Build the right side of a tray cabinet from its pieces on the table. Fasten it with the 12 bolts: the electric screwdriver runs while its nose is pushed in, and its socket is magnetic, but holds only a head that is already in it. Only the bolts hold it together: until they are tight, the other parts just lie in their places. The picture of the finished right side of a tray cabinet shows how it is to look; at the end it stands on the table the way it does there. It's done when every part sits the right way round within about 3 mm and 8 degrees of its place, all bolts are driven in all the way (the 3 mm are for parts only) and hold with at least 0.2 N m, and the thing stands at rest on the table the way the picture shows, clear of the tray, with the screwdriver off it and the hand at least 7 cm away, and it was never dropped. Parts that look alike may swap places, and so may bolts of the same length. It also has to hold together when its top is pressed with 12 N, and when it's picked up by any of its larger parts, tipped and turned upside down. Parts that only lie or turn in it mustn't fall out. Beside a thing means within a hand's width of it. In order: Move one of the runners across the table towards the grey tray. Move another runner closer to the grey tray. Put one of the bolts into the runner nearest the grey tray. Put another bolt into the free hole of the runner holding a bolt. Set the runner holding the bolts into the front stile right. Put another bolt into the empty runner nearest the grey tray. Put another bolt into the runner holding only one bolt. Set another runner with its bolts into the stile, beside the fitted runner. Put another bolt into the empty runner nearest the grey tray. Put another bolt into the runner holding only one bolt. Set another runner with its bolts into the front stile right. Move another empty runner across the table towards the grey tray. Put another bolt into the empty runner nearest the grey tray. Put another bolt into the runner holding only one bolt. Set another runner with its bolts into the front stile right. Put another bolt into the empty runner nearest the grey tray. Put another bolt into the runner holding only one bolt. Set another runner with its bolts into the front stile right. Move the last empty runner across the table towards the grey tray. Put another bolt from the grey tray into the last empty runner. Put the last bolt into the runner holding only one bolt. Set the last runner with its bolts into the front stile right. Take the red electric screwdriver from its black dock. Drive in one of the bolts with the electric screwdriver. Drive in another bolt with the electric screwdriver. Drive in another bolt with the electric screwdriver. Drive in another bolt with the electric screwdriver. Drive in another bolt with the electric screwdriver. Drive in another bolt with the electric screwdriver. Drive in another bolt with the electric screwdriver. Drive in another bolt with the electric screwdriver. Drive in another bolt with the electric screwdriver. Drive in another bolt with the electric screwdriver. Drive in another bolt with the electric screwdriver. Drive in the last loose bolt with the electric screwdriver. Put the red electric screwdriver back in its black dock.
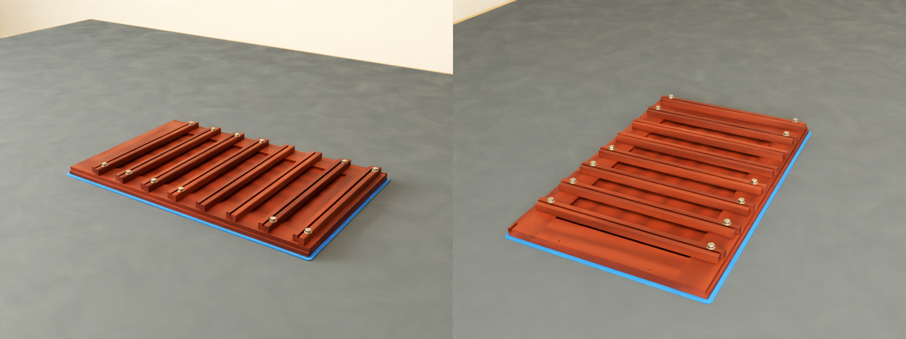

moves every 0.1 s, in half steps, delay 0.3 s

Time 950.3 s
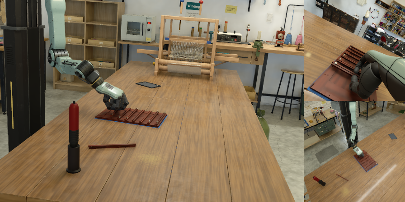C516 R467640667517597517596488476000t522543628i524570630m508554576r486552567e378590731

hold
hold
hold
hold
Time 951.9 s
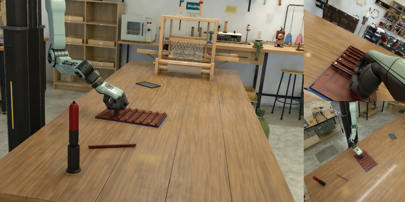C516 R467640667517597517596488476000t522543628i524570630m508554576r486552567e378590731

hold
hold
hold
R500502500499500501500
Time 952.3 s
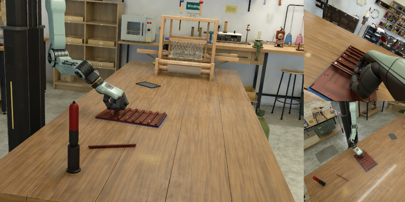C516 R467640667517597517596488476000t522543628i524570630m508554576r486552567e378590731

R501504501496502501500
R501506501496502501500
R500502500497500500500
hold
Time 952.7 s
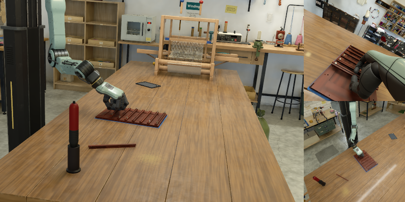C516 R467640667516597517596488476000t522543628i524570630m508554576r486552567e378590731

hold
hold
hold
hold
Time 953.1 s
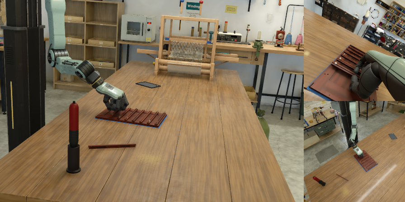C516 R467641667516598515596488475000t522543628i524570630m508554576r486552567e377590731

hold
hold
hold
hold
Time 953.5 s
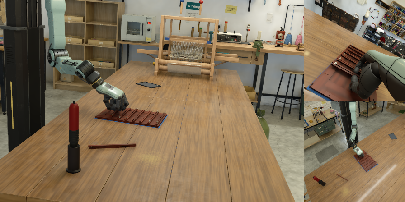C516 R467641667516598515596488475000t522543628i524570630m508554576r486552567e377590731

hold
hold
hold
hold
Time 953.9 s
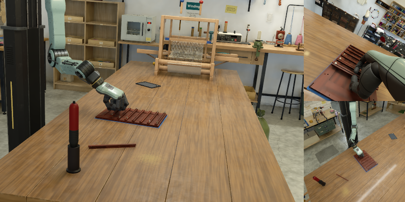C516 R467641667516598515596488475000t522543628i524570630m508554576r486552567e377590731

hold
hold
R500504500
R500510500
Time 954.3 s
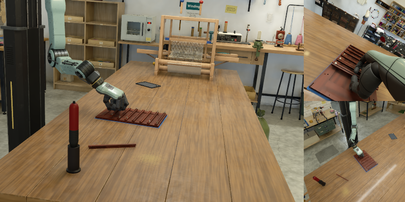C516 R467641667516598515596488475000t522543628i524570630m508554576r486552567e377590731

R500512500
R500508500
Ri501494497
Rt501506498
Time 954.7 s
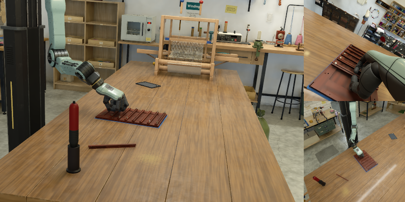C516 R467642667516598515596488476000t522543628i524570630m508554576r486552567e378590731

hold
Rt501506497
Rt500506497i501495498
hold
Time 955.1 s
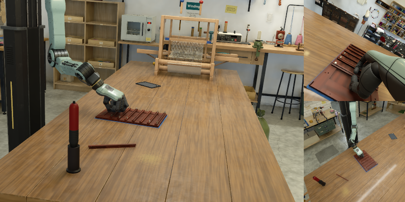C516 R467643667516598515596488475000t523544628i525568630m508554576r486552567e377590731

hold
hold
hold
hold
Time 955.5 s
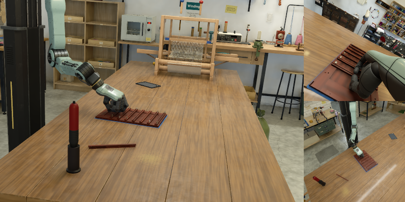C516 R467643667516598515596488475000t523545628i525568630m508554576r486552567e377590731

hold
hold
hold
Rt500505498
